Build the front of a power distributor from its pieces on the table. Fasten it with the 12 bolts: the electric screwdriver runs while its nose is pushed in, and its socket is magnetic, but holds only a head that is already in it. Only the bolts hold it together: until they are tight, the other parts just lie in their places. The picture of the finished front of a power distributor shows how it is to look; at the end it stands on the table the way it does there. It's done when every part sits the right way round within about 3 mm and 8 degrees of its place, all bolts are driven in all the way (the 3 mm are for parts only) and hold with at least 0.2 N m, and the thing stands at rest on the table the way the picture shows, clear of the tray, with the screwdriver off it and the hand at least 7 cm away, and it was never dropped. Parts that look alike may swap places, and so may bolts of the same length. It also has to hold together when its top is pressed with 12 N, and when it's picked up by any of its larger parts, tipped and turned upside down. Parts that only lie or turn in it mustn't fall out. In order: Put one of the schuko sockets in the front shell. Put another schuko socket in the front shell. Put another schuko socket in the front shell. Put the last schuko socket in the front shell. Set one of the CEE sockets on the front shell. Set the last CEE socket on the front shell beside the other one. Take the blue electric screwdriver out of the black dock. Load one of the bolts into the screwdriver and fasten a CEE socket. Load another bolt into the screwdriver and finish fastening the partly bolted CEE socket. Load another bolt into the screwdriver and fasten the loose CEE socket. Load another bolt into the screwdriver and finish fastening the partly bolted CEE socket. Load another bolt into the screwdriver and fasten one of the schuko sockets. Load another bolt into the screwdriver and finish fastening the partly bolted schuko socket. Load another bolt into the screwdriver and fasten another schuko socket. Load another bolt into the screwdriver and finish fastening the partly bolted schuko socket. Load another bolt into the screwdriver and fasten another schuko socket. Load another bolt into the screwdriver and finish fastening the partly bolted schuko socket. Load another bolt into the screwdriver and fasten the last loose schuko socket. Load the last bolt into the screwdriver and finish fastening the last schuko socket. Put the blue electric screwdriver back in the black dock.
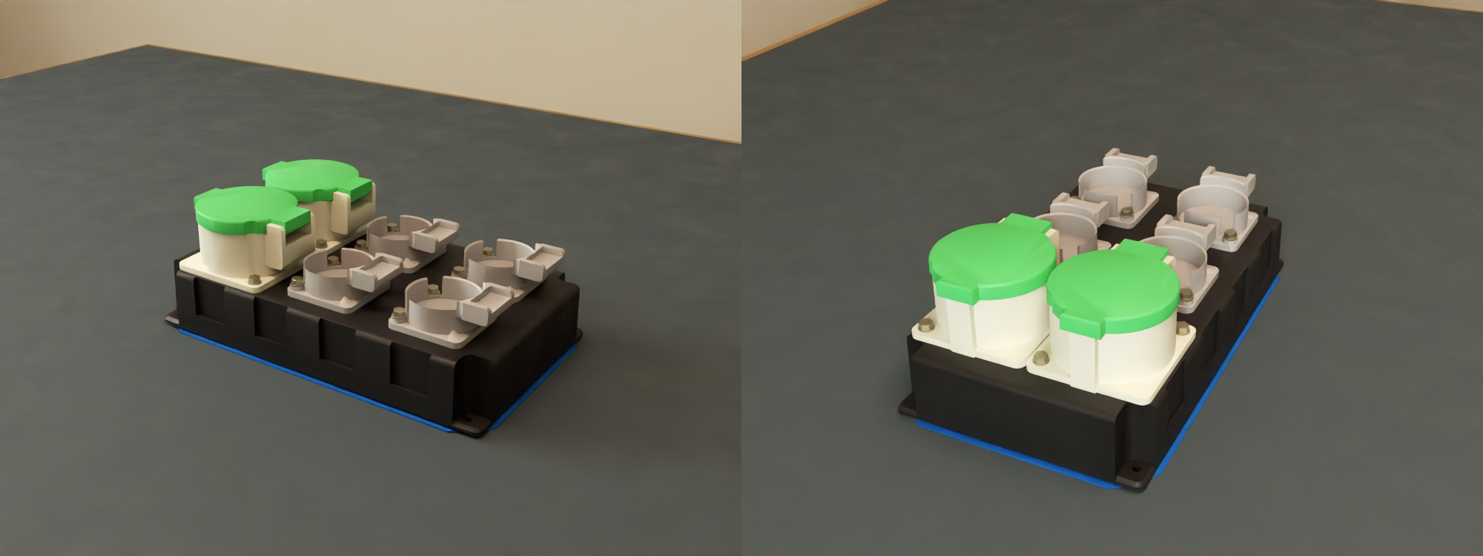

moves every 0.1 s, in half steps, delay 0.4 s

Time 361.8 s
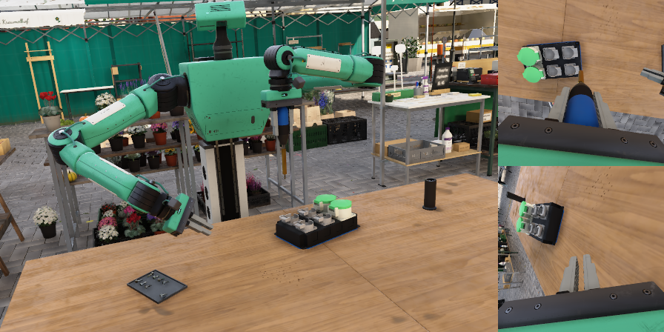C515 R460623531574564519464563431008e348558572 L522559555499600500406499466036e596522609

R454512475522554545500 L595518532
R452514476520556544500 L593532531
R452512476516558541500 L585546530500500500500
R451512477512560539500 L576558529
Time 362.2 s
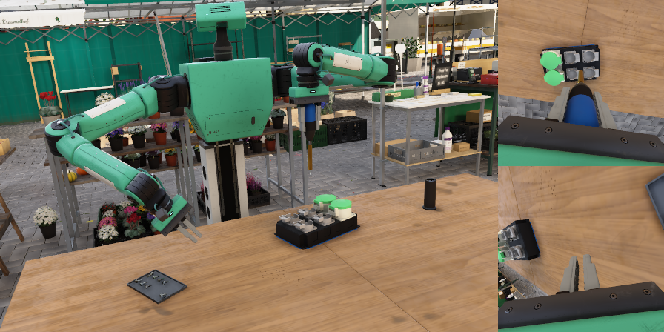C515 R450626526557581515427558464008e348550569 L542559562499600500406499466036e610523624

R448510476508560539500 L566570525e527528558
R444510474505560538500e516488484 L557576521
R440512469500560537500 L552584519500500500500
R444514469497554531500 L539580517
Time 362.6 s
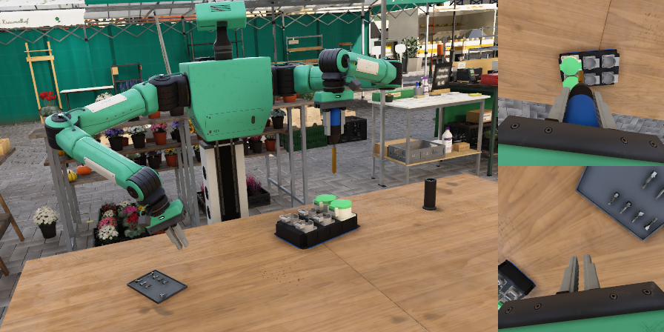C515 R441629520534593509406534505008e350546566 L561566568498600500406498466036e620528639

R458526482496540523500 L524576514e503546521
R474526489498524513500 L508558507
R486524496498510505500 L500544504
R496518500 L498530501
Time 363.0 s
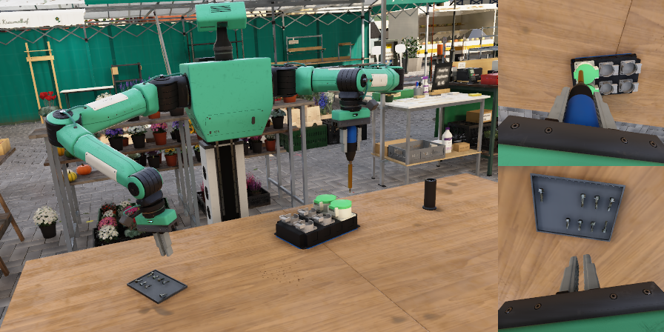C515 R429631514511599503412508547008e353543564 L574582572498600500406498466036e625533651

hold
R499500503500500500500 L499500503
R499498503
hold
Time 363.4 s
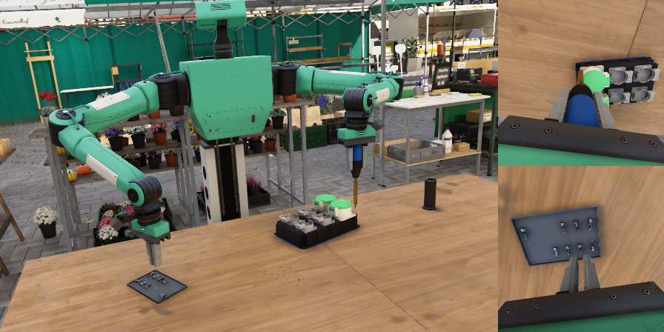C515 R423637511500600501423500564008e355544562 L577596574498600500406499466036e626541654

hold
hold
hold
hold
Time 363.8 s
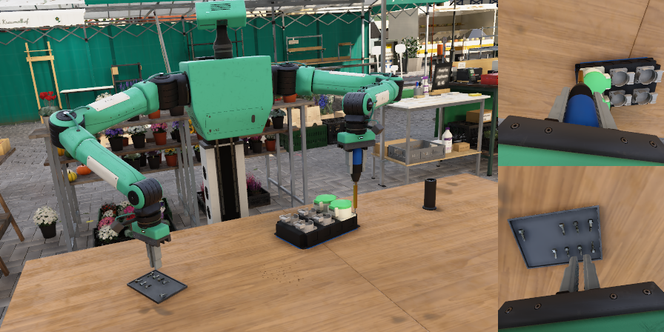C515 R423638511500600500423500564008e355544562 L577598574498600500406498466036e626541654

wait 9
R501502502
R501512502498502501500 L495498503
R501520502 L493502504
R499524503500502500500 L493504504
R499522503500502500500 L496506502
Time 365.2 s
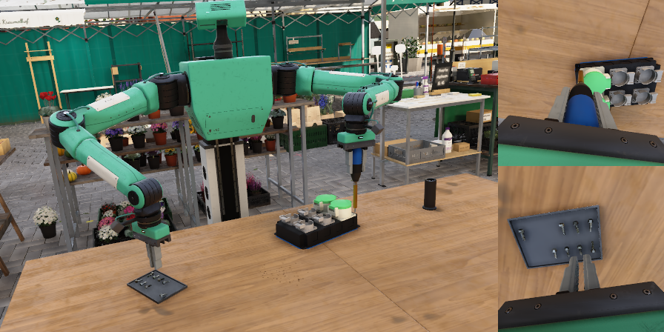C515 R423638511500600500423500564008e355544562 L577598574498600500406498466036e626541654

R499516503 L498506501
R501512502 L499506503
R501512502 L499506503
R499510503 L499504503
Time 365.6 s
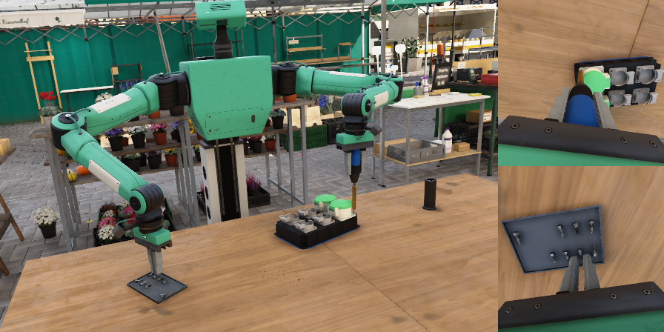C515 R423643511500600500424500565008e356546562 L576599574498600500406499466036e625542654

R499504503 L500500500
hold
L501496502
L502496504
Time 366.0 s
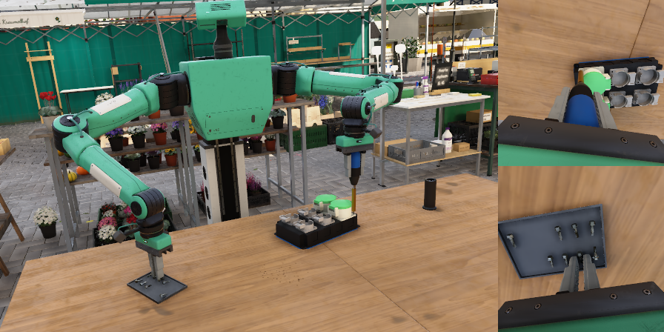C515 R423646511499600500424500565008e357548561 L576601574498600500406498466036e625543654

L500496504
hold
L497496504
L496496502
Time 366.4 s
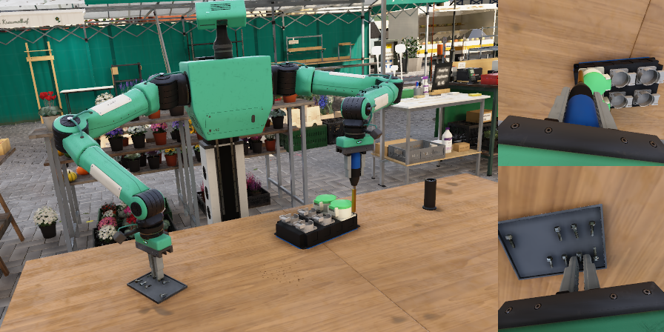C515 R423646511500600500424500565008e357548561 L576602574498600500406498466036e625543654

hold
L500496500
L502496499
R499500503500500500491
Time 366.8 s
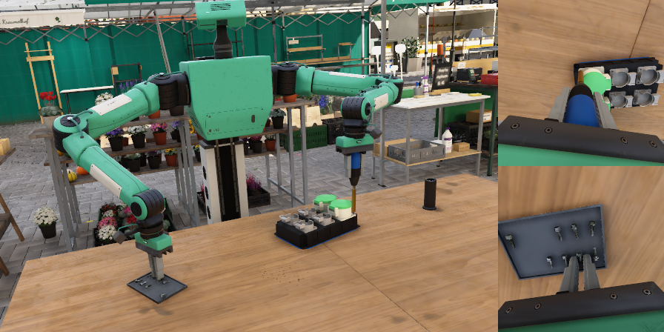C515 R423646511500600500424500565008e357548561 L576602574498600500406498466036e625543654

L499494503
R499500503 L499492503
hold
hold
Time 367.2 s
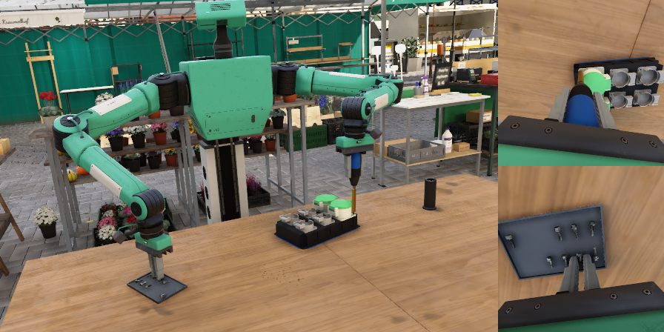C515 R423646511500600500424500565008e357548561 L576602574498600501406498466036e625543654

L499496503
hold
hold
hold
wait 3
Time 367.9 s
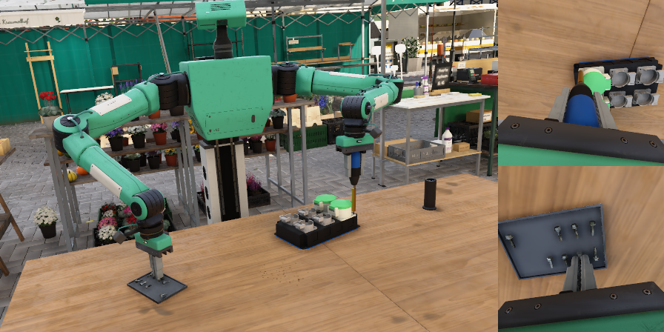C515 R423646511500600500424500565002e357548561 L576601574498600500406498466036e625543654

hold
L499498503
L499502503
L499508503
L499510503
L498510501
L499512503
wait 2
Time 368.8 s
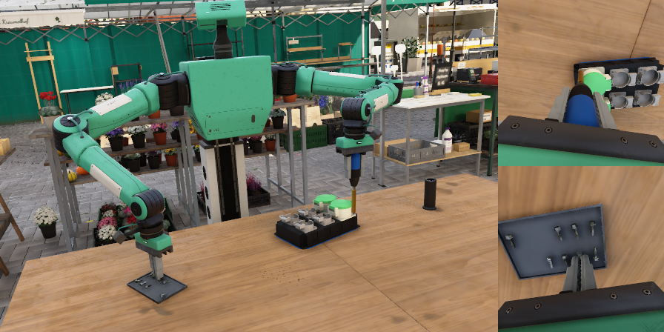C515 R423646511500600500424500565002e357548561 L576602574498600500406498466036e625543654

L501508502
hold
L500508504
L500508504
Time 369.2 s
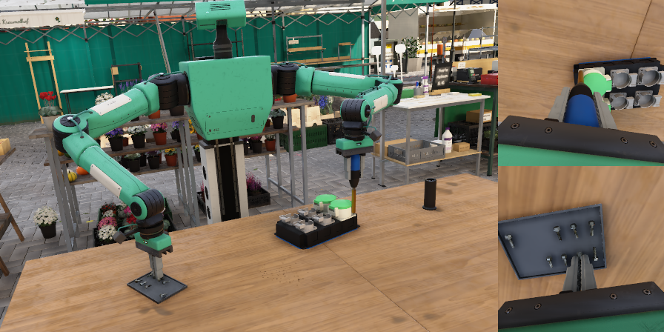C515 R423646511500600500424500565002e358548561 L576603574498600500406499466036e625544654

L501510506
hold
L500508504
L499508503
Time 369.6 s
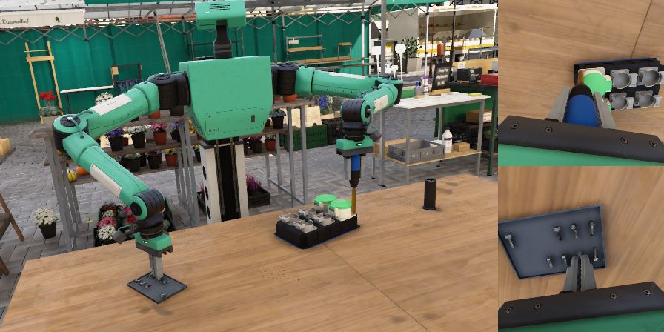C515 R423646511500600500424500565002e358548561 L576603574498600500406498466036e625544654

L499510503
hold
L501510502
hold
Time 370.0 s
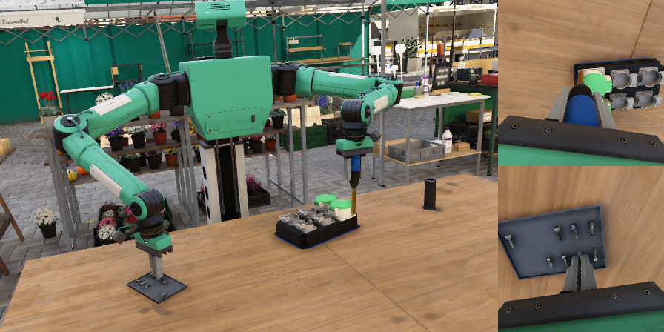C515 R423646511500600500424500565002e358548561 L576604574498600499406498466036e625544654

hold
L498508501
L498510501
hold
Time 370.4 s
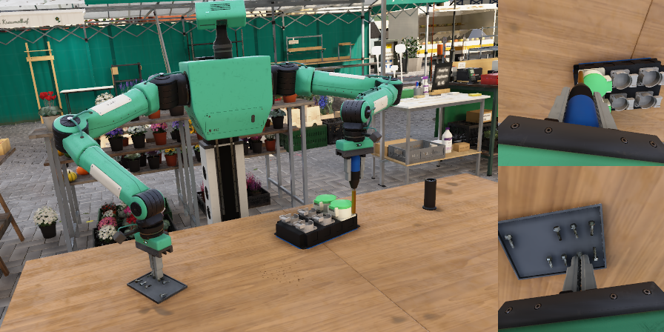C515 R423646511500600500424500565002e358548561 L576604574498600500406498466036e625544654

hold
hold
L500508504
L500510504
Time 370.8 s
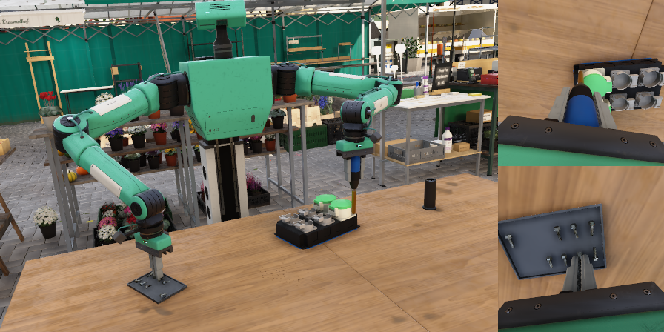C515 R423646511500600500424500565002e358548561 L576604574499600501406499466036e625545653

hold
hold
hold
L500510504
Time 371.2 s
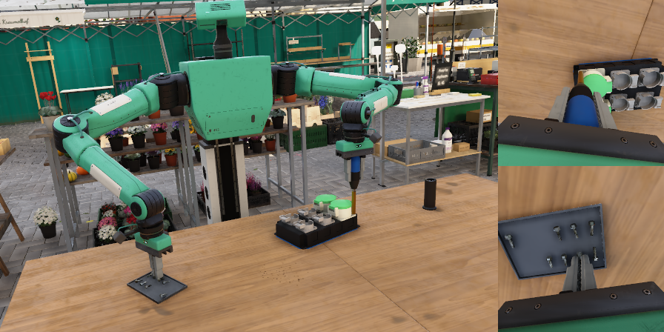C515 R423646511500600500424500565002e358548561 L576605574499600500406499466036e625545653

hold
hold
hold
hold
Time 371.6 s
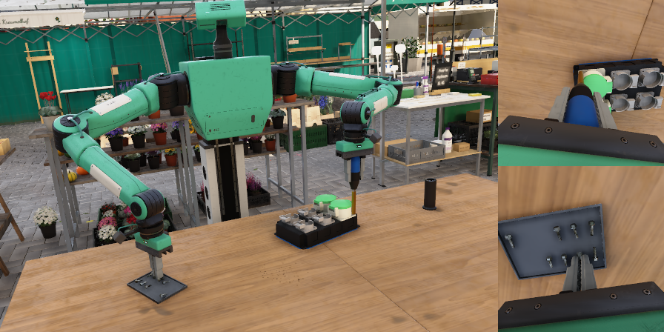C515 R423646511500600500424500565002e358548561 L576605574499600500406499466036e625545653

L500510504
hold
hold
hold
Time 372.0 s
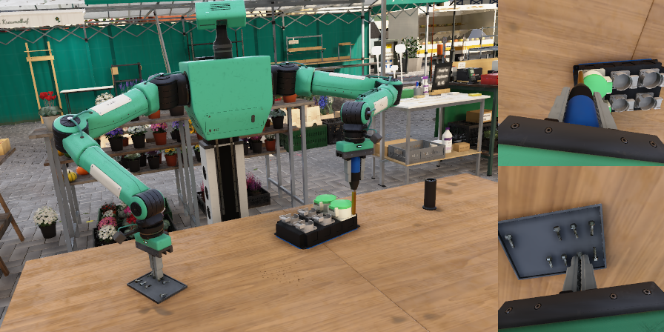C515 R423646511500600500424500565002e358548561 L576605574498600500406498466036e625545654

hold
hold
hold
L500512504
hold
L500510504
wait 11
Le448690513
hold
L503512505
hold
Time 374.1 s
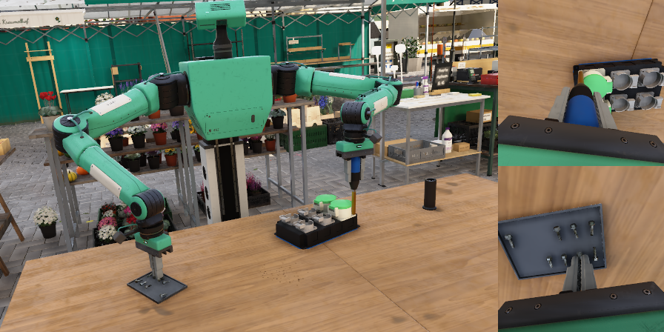C515 R423646511500600500424500565002e358548561 L576605574498600500406498466036e625545654

hold
hold
hold
hold
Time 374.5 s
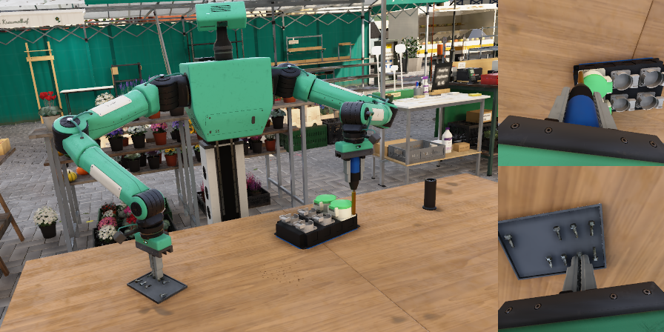C515 R423646511499600500424499565002e357549562 L576605574499600501406499467036e619567655

hold
hold
hold
hold
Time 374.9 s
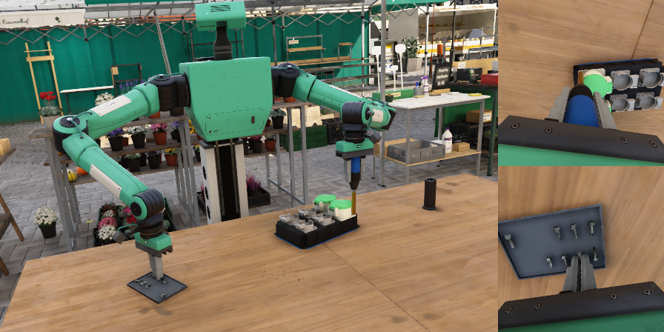C515 R423646511500600500424500565002e357549561 L576605574499600500406499466036e618568655

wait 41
R500494500 L500506504
R500480500 L500492504
R506464503501496497500 L500474504
R524456514501482490500 L502460504
R541460525503464480500 L496444502e509462484
R557468533502448471500 L482436496e511444474
R562478534500440463500 L462438489e505444459
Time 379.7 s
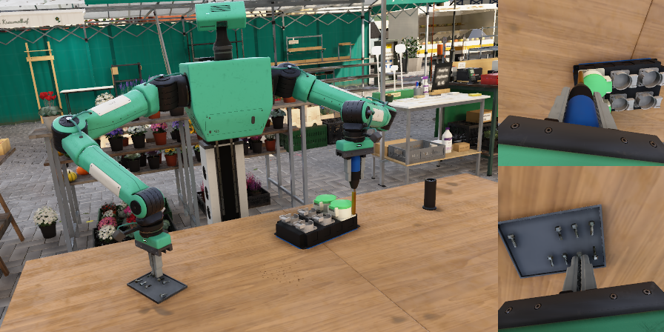C515 R423644511500600500424500565002e357548562 L576604574498600500406498466036e619568655

R562484534497436461500 L429450480e491452439
R556486531491438459500 L408464471e478460423
R555484529488438458500 L399472467e469460414
R555484529486440458500 L397478468
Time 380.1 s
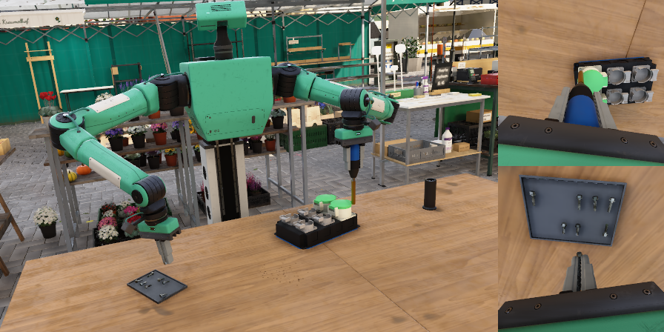C515 R433637516514599504409512541002e354546563 L574593573499600500406499466036e620561652

R555482529480442456500 L398478469e455468415
R550482529476444456500 L399480471e452464417
R548482528472446454500 L401476470
R549482527469448453500 L398478469
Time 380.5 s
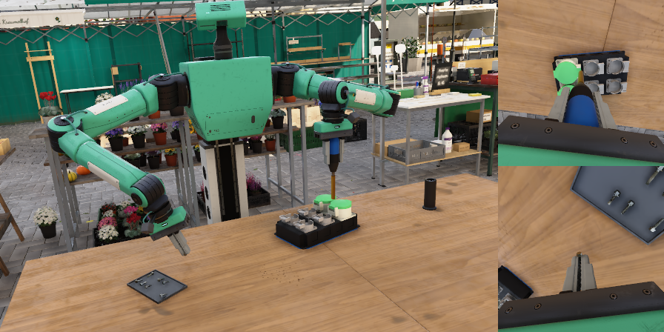C515 R445634522539591510408540497002e352548566 L556587567499600500406499466036e617552638

R549480527467452452500 L397478468499500498500e432470423
R550482529462454452500 L400482468e430456427
R550480529459458452500 L400478468
R550480529458460453500 L401478470
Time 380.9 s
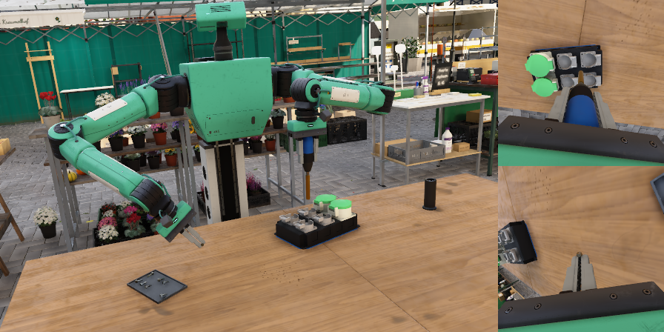C515 R455630527561577516435561455002e350554568 L534583560499600500406499466036e607546621

R552478528455464452500 L401478470
R553480530454468450500 L404478471
R555478534451472449500 L407480472e415482453
R556476535449476448500 L417484475
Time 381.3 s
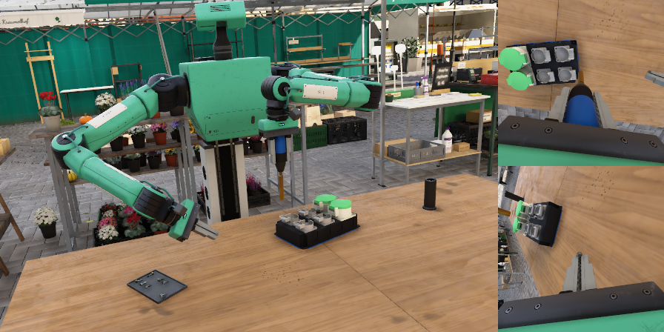C515 R466627533579558520476560424002e350562572 L513579553500600501406500466036e592540605

R561472535450480450500 L440496483
R557470533455486456500 L466506492
R542466522469492469500 L487510498
R524468514484496484500e512514500 L498510501
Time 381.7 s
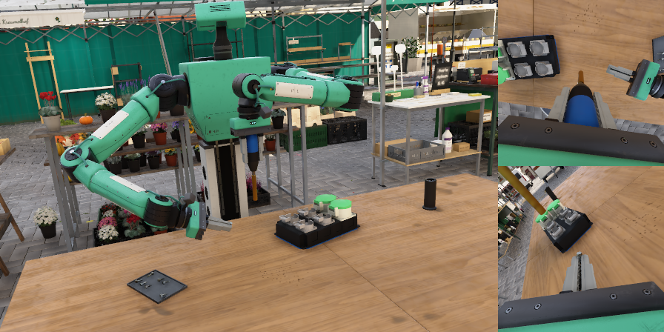C515 R476622538591535523512533406002e353575577 L493576546500600501406500466036e574537594

R508480507 L502506504
hold
R499496503
hold
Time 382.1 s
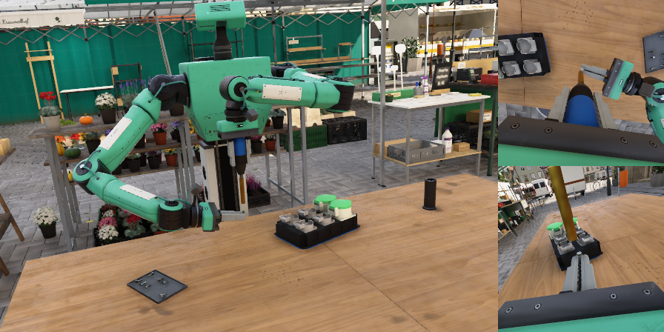C515 R486616544596516525525501403002e359588582 L486577544499600500406500466036e565537591

hold
L502496504499500498500
hold
hold
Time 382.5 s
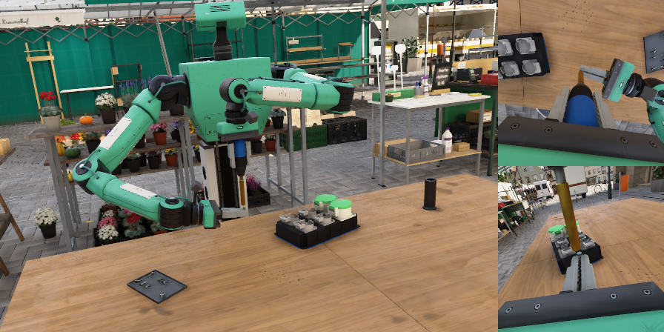C515 R486615544596515525525500403002e359588582 L486578544499600500406500466036e566538591

hold
hold
hold
hold
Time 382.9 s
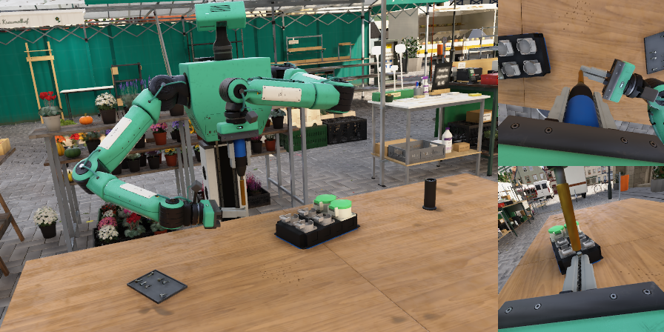C515 R487615544596515525525500403002e359587582 L486578544500600500406500466036e565538591

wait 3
L501496502
L503502501
L502508499
L503510501
L501506502
L502506504
L499506503
L499506503
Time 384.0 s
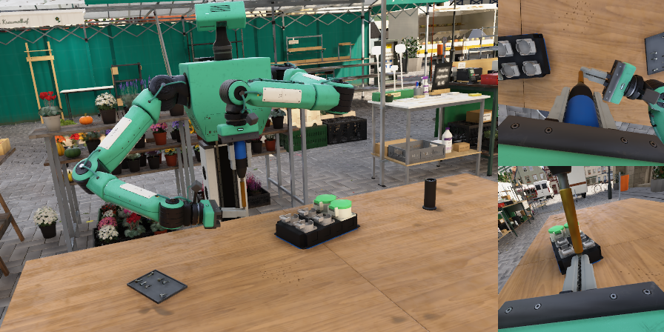C515 R487615544596515525525500403002e359587582 L487580543500600500406500466036e565538591

R502494504499500498500
hold
hold
L499504503
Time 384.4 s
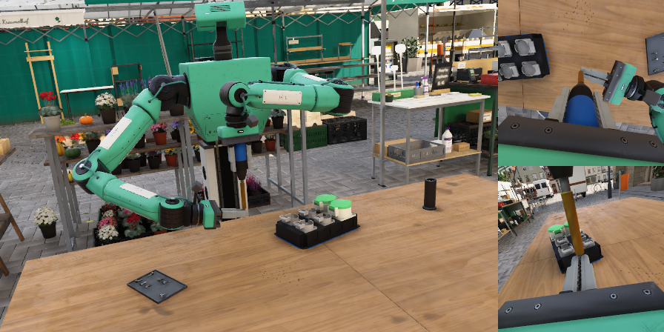C515 R486615544596515525525500403002e359587582 L486581543500600500406500466036e565539591

hold
hold
R501494502 L502504504
hold
L503504505
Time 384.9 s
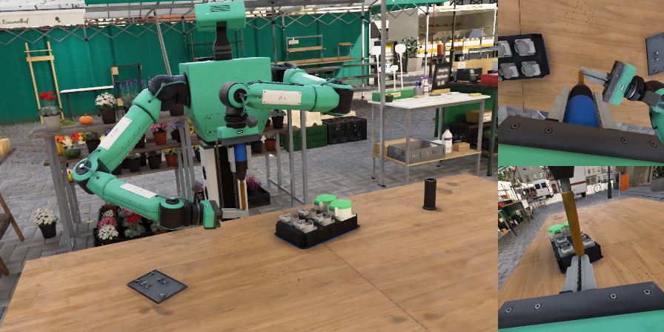C515 R487615544596515525525500403003e359588582 L486581543501600500406501466036e565539591

hold
L503502505
L502500504
hold
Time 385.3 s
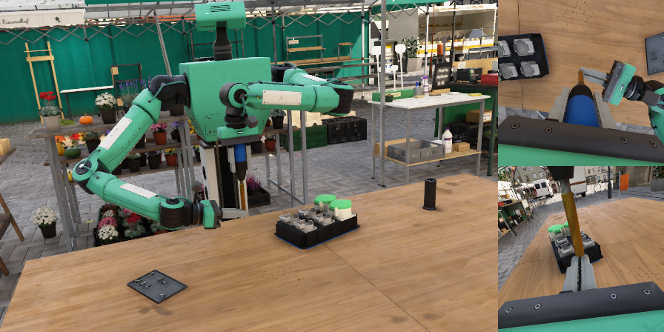C515 R487615544596515525525500403002e359587582 L486581543500600500406500466036e565539591

hold
hold
hold
hold
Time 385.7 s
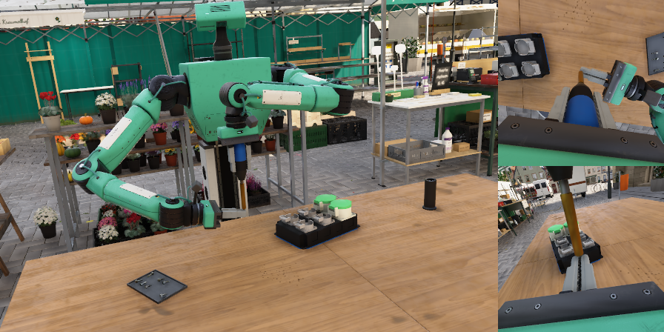C515 R487615544596515525525500403003e359587582 L486581543500600500406501466036e565539591

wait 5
L502502504
L505502504
hold
L504504503
L501504502
L499504503
hold
L499502503
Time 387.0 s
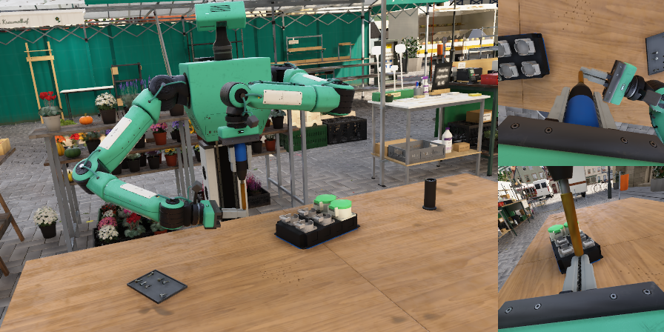C515 R487615544596515525525500403003e359587582 L487581544500600500406500466036e566539591

hold
L502504504
hold
hold
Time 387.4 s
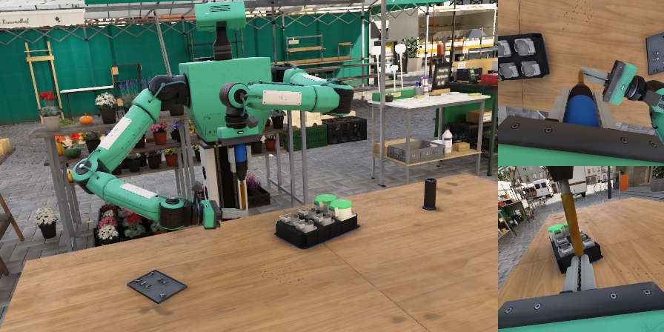C515 R487615544596515525525500403002e359587582 L486582543500600500406500466036e565539591

hold
L502500504
hold
hold
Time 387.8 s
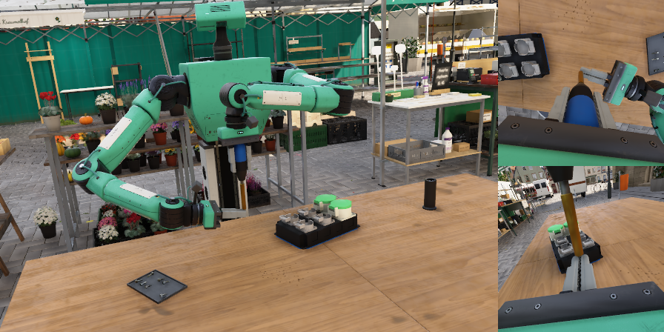C515 R487615544596515525525500403002e359587582 L486582543500600500406500466036e565540591

hold
hold
hold
hold
hold
